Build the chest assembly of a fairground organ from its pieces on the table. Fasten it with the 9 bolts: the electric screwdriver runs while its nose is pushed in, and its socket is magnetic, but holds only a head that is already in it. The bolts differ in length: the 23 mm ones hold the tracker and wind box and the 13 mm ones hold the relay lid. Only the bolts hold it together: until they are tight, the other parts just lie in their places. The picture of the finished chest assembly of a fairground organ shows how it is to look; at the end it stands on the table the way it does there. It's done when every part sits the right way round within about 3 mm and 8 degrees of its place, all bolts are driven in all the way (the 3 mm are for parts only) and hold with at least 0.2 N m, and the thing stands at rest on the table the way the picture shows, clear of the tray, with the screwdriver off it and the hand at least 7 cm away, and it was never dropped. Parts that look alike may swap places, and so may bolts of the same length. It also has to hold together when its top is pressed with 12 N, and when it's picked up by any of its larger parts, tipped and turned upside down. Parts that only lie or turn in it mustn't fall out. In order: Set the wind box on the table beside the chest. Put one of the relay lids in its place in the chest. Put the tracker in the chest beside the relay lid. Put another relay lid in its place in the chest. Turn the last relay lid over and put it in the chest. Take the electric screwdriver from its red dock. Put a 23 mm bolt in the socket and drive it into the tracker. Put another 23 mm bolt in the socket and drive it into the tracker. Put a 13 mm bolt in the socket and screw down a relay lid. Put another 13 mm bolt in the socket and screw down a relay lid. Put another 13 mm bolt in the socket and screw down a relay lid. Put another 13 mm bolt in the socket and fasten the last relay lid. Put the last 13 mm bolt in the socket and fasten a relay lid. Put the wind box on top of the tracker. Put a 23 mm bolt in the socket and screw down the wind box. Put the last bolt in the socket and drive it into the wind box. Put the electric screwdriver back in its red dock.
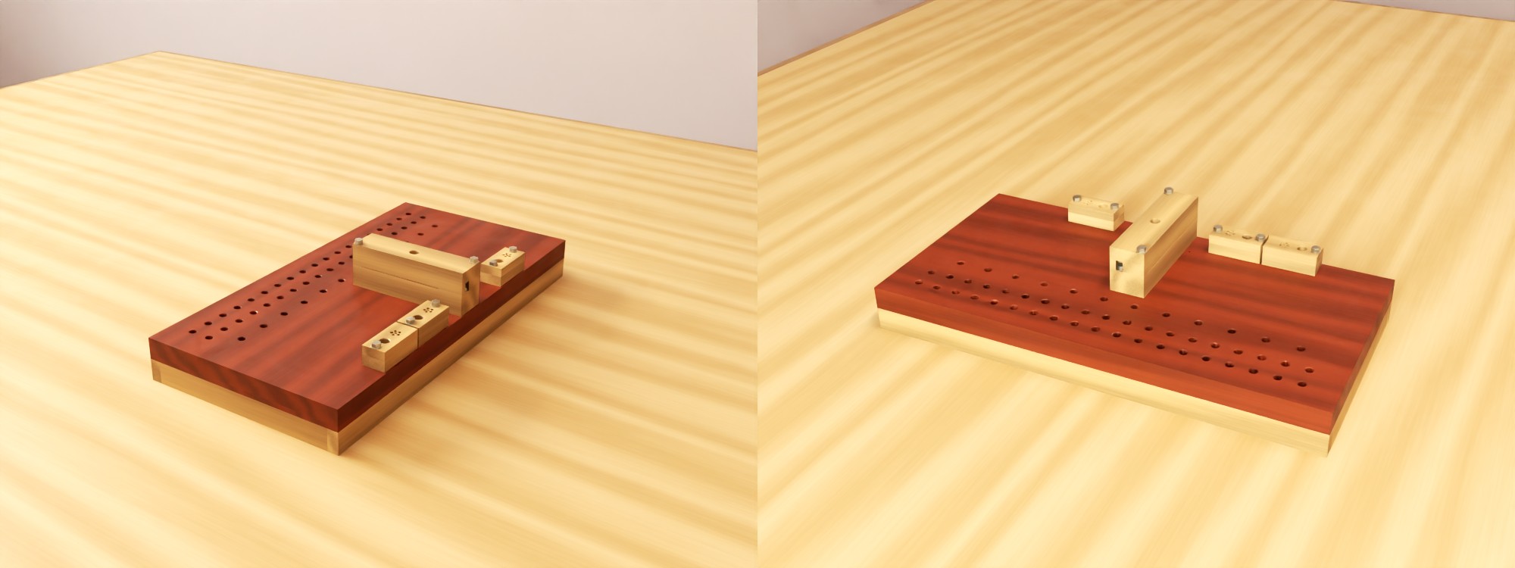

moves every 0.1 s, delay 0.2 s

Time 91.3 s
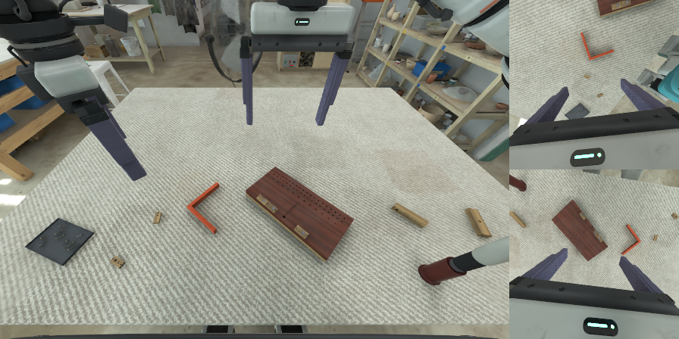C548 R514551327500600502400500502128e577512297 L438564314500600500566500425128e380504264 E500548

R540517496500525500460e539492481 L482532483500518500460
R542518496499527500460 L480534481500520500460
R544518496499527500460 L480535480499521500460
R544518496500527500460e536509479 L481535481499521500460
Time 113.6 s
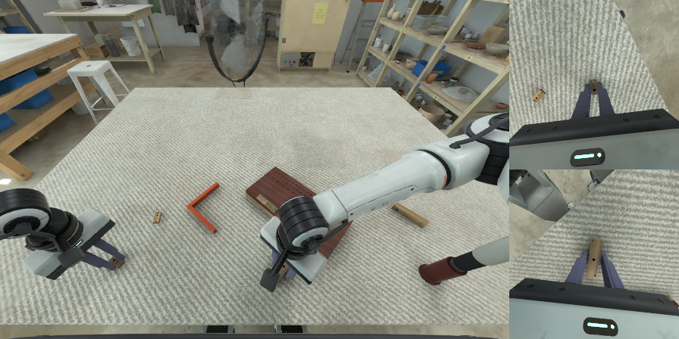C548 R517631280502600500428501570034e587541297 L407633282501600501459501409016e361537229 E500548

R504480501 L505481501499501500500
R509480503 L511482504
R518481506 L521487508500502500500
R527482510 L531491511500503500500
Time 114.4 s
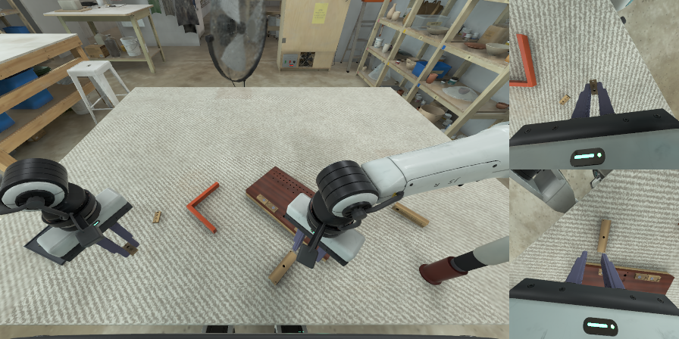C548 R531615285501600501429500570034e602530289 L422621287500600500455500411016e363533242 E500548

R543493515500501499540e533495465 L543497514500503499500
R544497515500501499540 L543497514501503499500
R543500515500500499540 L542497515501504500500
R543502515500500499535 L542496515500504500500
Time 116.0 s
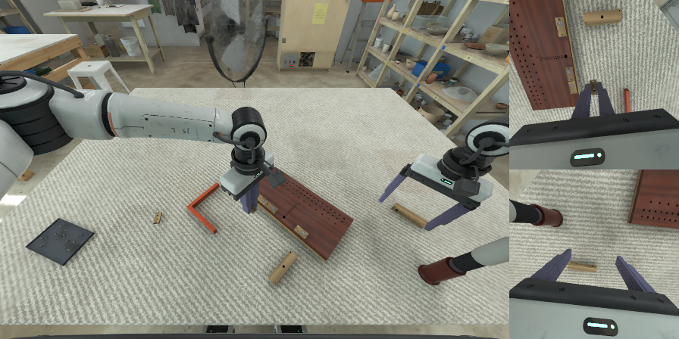C548 R606616314500600501431500572109e634533246 L498617315500600499436500423016e424531300 E500548

R525511509 L524506509501502500500
R516511506 L515510505501501499500
R507509502 L506512502
R502506500 L501511501
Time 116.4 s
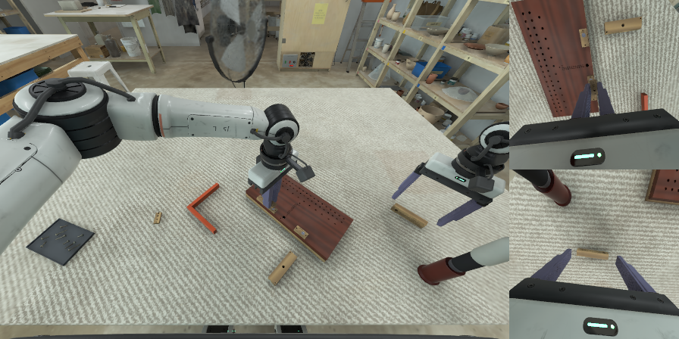C548 R619620318501600501431500573109e634534247 L511618319500600500433500425016e439533301 E500548

R500503500 L500508501
L500505500
hold
hold
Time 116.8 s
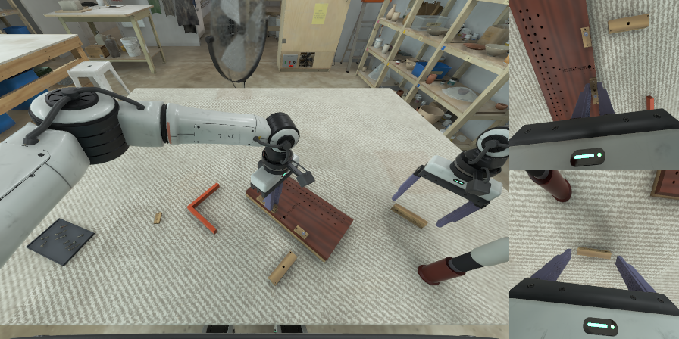C548 R620622319501600501431500572109e634534247 L512622320501600500433501425016e441536301 E500548

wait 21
L501501500
L502503501
L501504500
L500504500
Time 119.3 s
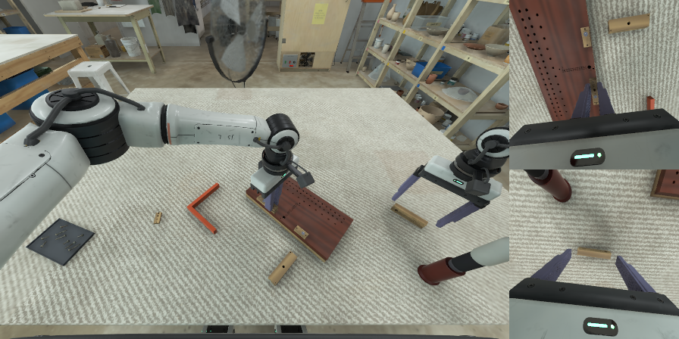C548 R620622318501600501431500573109e634534247 L512623319501600500433501425016e441536301 E500548

L499504500
L499504500
L500504499
hold
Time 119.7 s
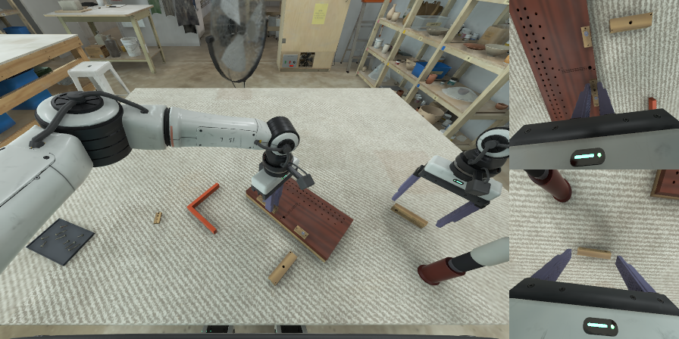C547 R620622318501600501431500573109e634534247 L513624320501600500433501425016e441537301 E500548

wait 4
L499503499
L498503499
L498502499
L497501499
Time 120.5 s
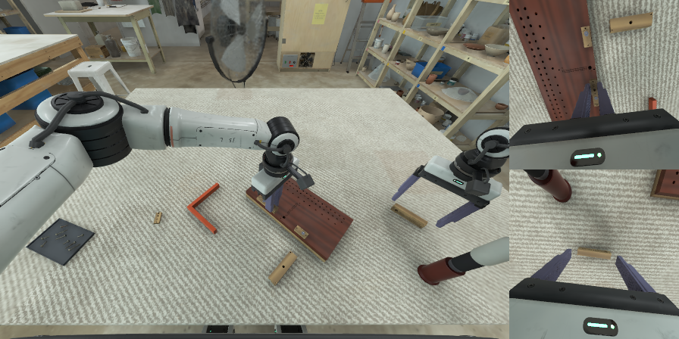C547 R620622318501600501431500573109e634535248 L513624320501600501433501425016e441537301 E500548

hold
hold
L499501500
L501501500
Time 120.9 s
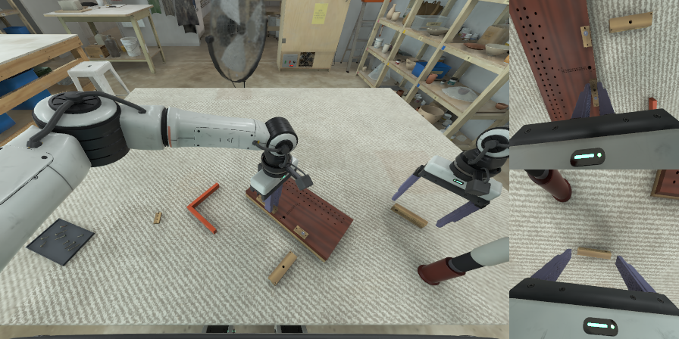C548 R620622318501600501431500573109e634534247 L512625320502600501433502425016e441537301 E500548

L501502500
L501502500
L500502500
hold
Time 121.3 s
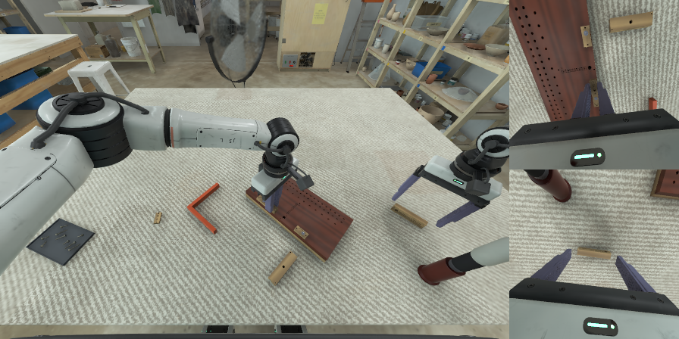C548 R620622318501600501431500573109e634534247 L512625320501600500433501425016e442537301 E500548

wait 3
L500502500499500500514
L500502500499500500510
hold
hold
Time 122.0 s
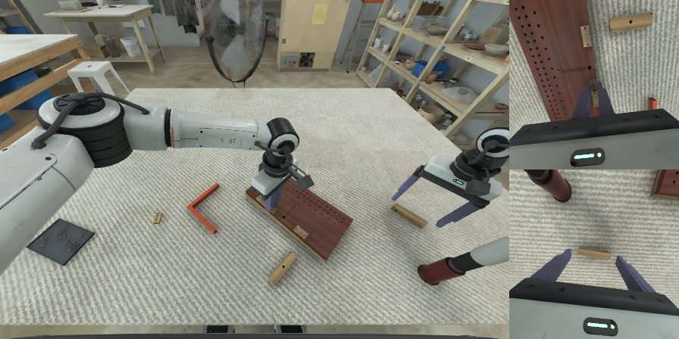C547 R620622318501600501431500573109e634535248 L512625320501600500433500425016e442537301 E500548

hold
hold
hold
hold
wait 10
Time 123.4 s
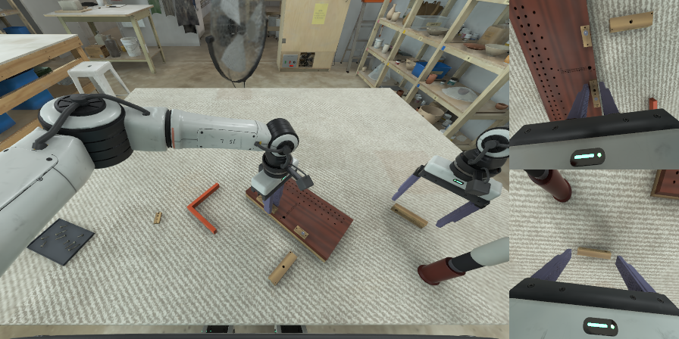C548 R620622318501600501431500573109e634534247 L512626320501600500433500425026e442538301 E500548

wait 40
R500501500500500500496
R500504500
R500508501500500500493
R500513501
R500516500
R500517500
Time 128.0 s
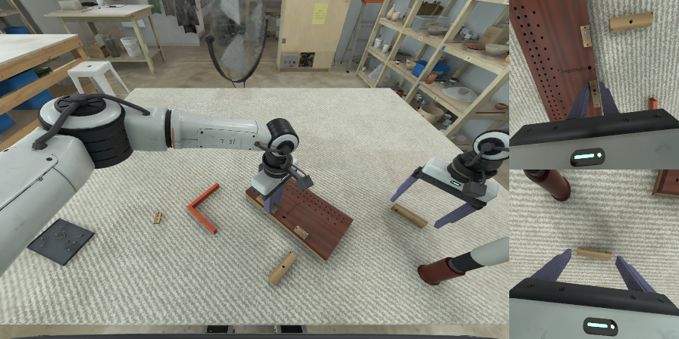C547 R620625319501600501431500573102e634535248 L512626320501600500433500425026e442538301 E500548

R500516501
R500511501
R500507500
R500503500
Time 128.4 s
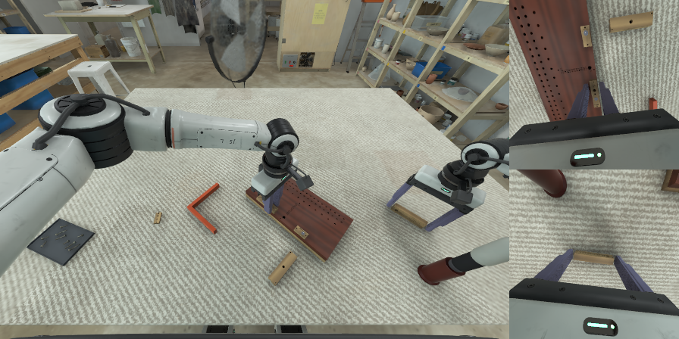C548 R620632319501600501431500573102e633536250 L512626320501600500433500425026e442538301 E500548

hold
R500500500500500500479
hold
R500500500
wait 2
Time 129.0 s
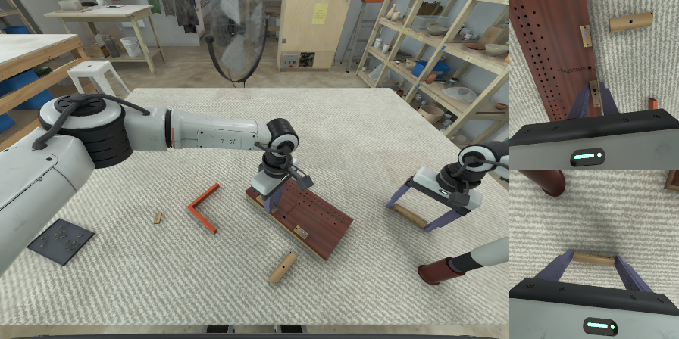C548 R620633319501600501431500573102e633537251 L512626320501600500433500425026e442538301 E500548

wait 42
R500499500 L500499500
R500497500 L500497500
R500493500 L500494500
R501488500 L500490500
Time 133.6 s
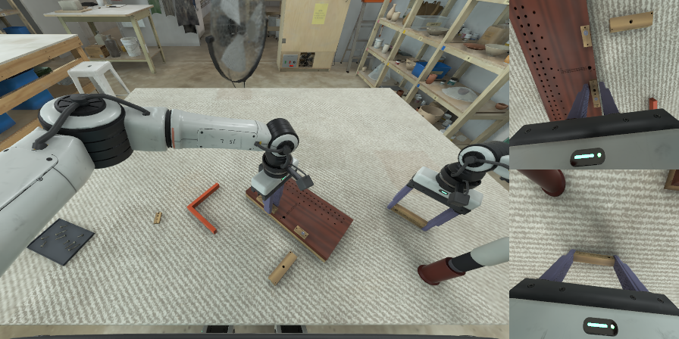C548 R620633319501600501431500573091e633537251 L512626320501600500433500425026e442538301 E500548

R500483500 L500485500
R496479501499501500500 L500479500501501498500
R491478501497501501500 L498476499502501495505
R480479500495501502500e497492508 L497473498503500490500
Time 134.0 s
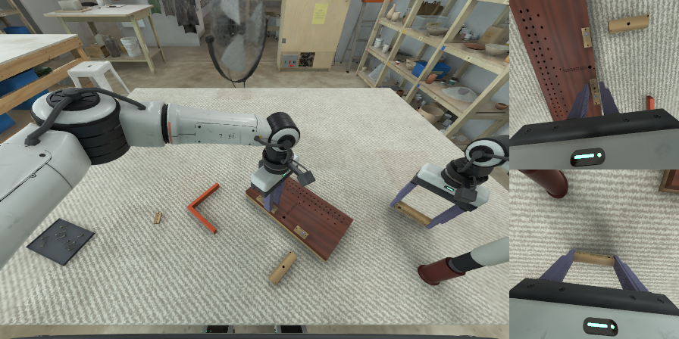C548 R620628319501600502431500573091e633536249 L512621320501600500433500425026e441535301 E500548

R470482498494502504500 L497470497504500485512
R461486498492503505500 L495468496505500479500
R455489498491504506500 L495466494506500474503
R453488499490504506500e487494527 L495464494507500472500
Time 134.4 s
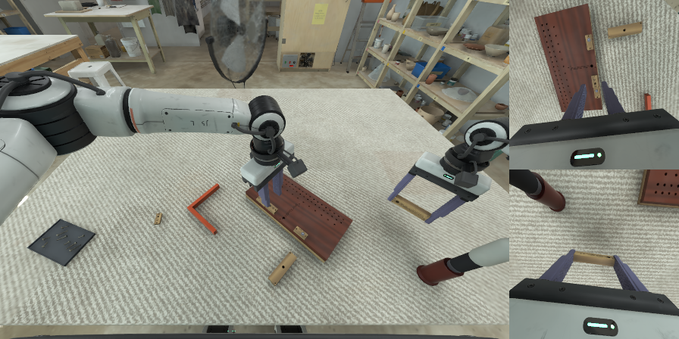C548 R612620319498600495433502574091e632534252 L512610319515599505434514426038e428531301 E500548

R452487500490504506500 L495464494507501472500
R452487500490504506500 L497468495507501474500
R451488499490503505500 L500475496506500478500
R452488499490503505500e481496526 L504484497504500483500
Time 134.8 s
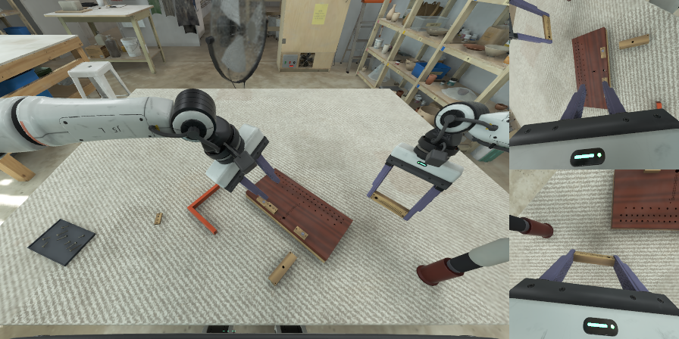C547 R592614318489598481437508577091e627532263 L510594317553583515446547430041e400534291 E500548

R453488500491504505500 L507493499502501489500e489510491
R453487500490504506500 L508500501501501494500
R453487500490503506500 L507503501
R454488501490503505500
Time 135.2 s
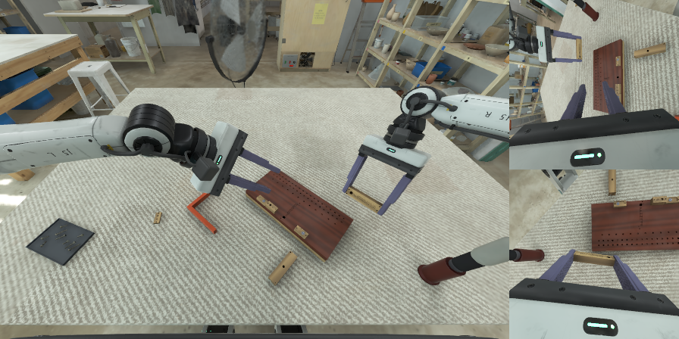C548 R571608318481593468441515579091e619530275 L512585315573565520461564434041e388539282 E500548

R454486502490504504500 L501501500
R453487501490504504500
R453487500490503505500
R453487500490503505500
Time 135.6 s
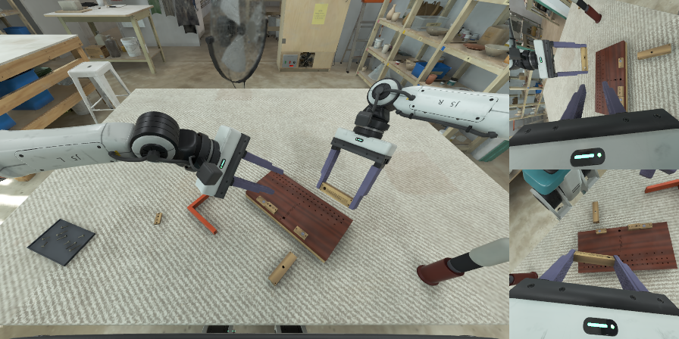C548 R550603318473585455443524579091e607532286 L513587316574564521462565435041e389541283 E500548

R454487500490503505500
R458488499490503504500
R464490500492503503500e473503512
R474493500494502502500 Le500500500
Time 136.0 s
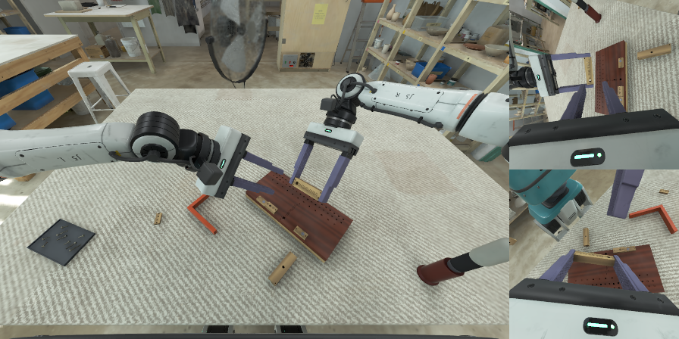C548 R530597318465575443445532577091e594535294 L513587316574564521462565435041e389541283 E500548

R484496500497501502500e488502505 L500501500
R493498500
hold
hold
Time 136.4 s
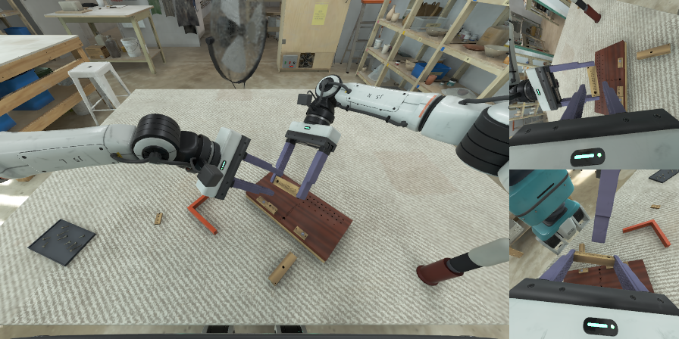C548 R518594318461567437446538575091e585537298 L513588316574564520462565435041e389541283 E500548

hold
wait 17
L501501500
L503503501
L506506502500500500503
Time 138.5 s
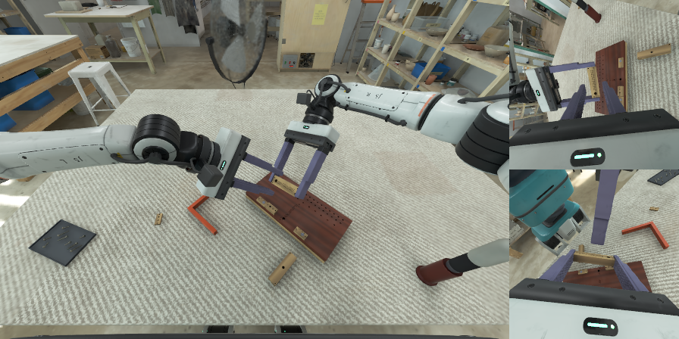C548 R517594318461568438446538575091e585537298 L513588316574564521462565435041e389541283 E500548

L511509503
L515511503500499500496
L515511503
L512510503
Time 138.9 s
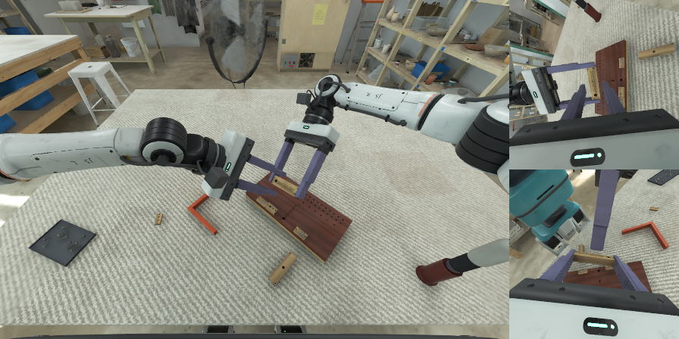C547 R517594318461568438446538575091e585537298 L516590317574564520462565435044e392543285 E500548

L507507503
L503504502
hold
hold
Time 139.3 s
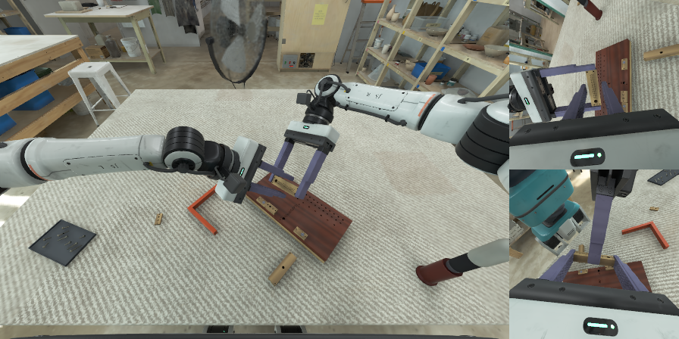C548 R517594318461568438446538575091e585537298 L521595318574564521462565434037e397546288 E500548

L500500500
hold
hold
L500500500500500500477
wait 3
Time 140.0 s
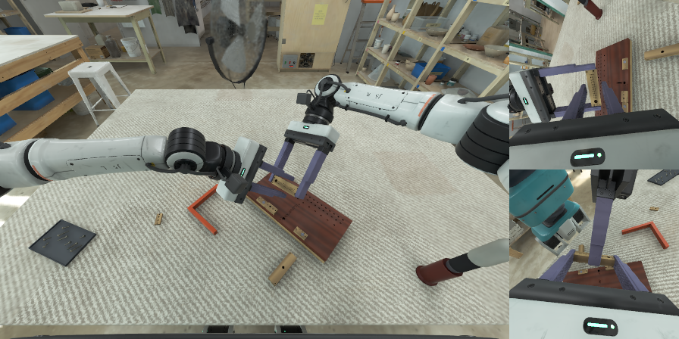C548 R517594318461568438446538575091e585537298 L522595318574564521462565435036e397546288 E500548

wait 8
R500500500500500500516
hold
hold
hold
hold
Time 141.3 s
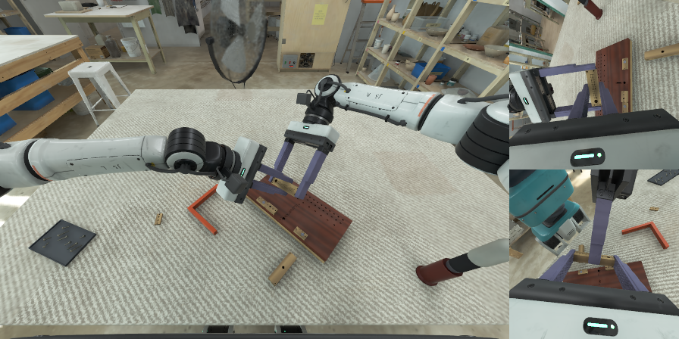C548 R517594318461568438446538575092e585537298 L522595318574564521462565435024e397546288 E500548

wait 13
R501499501 L500499500
R501498503 L498498499
R503495506 L495496498
R505490509 L492493498
R509488512 L489491496499500500500
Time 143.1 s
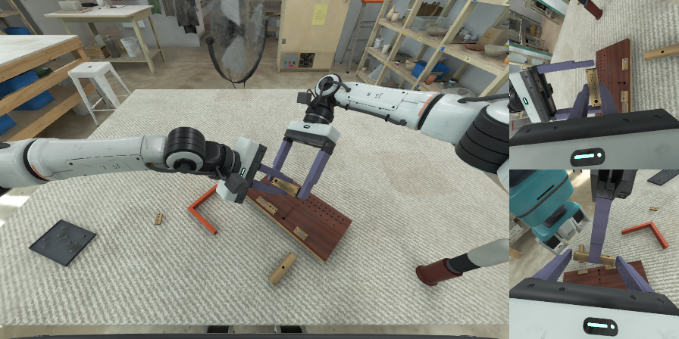C548 R517594319461568438446538575107e585537298 L521595318574564521462565434024e397546288 E500548

R514488513 L488491493498499501500
R520491511502500499500 L491495490494495502500
R529496508503500498500 L497502485489491505500
R538502506505500497500 L502509480484487507500
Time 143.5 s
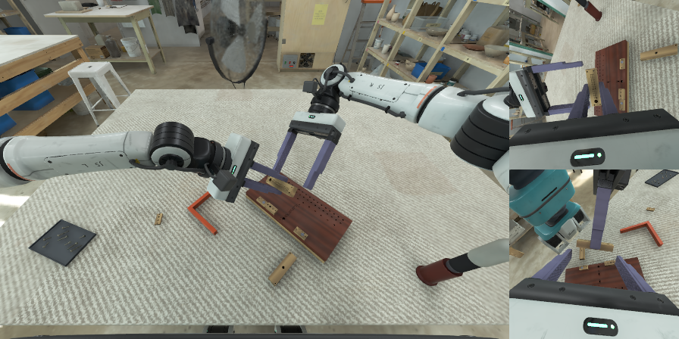C548 R522589323461567438446538575107e583536299 L517591316573565521462564433024e393544285 E500548

R544506503506500496500 L506515476481482509500
R547509501506499496500 L509519475479478511500e533495520
R548510500506499496500 L509520479479476511500
R548511499506500496482 L509520486480475511500
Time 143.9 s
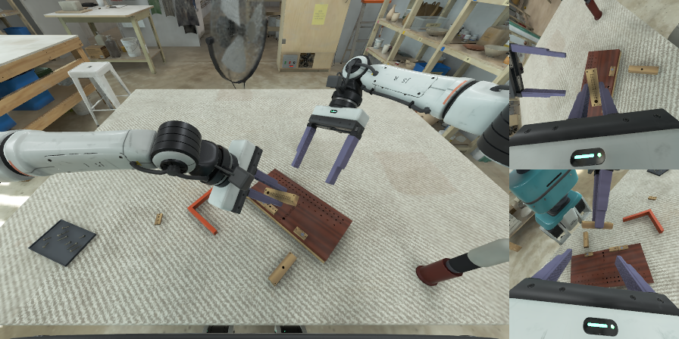C548 R537589326463573443447534578107e591533296 L517594308563576518472544414024e398542289 E500548

R548511497506500495500 L509520492481474512500
R547510496506499495460 L510518500483473512500
R546510494506499496460 L510517508486472512500e544497511
R546510493506500496460e525496478 L510518515488472513500
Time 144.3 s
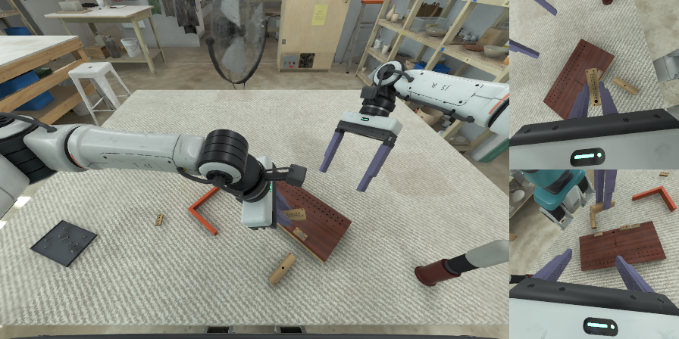C548 R558595326468580450449530581107e603533289 L522605302542590512503512401024e416543297 E500548

R547511492506500496465 L509517521489472513500
R546510491506499496500 L508517525491472513500
R546511489505499496500 L507519527493473513500
R546510488505500496500 L507518525495478511500
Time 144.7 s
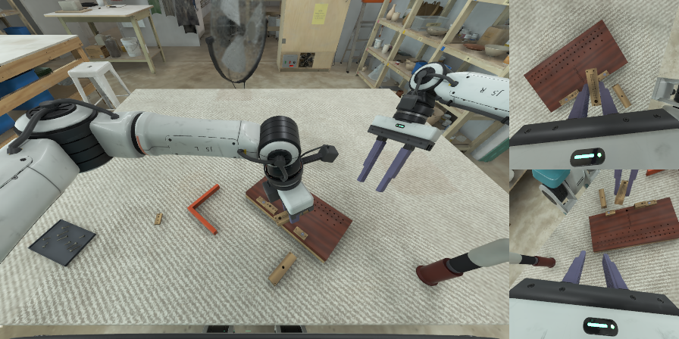C548 R579598323473587458450525583035e614530279 L526611309519598506544497410024e435541301 E500548

R545510486506500496500 L506518519497484508500
R544510485506499496500 L503517513499490505500
R545510485505499496500e516499473 L501515506
R545510485505500496500 L500513502e501507499
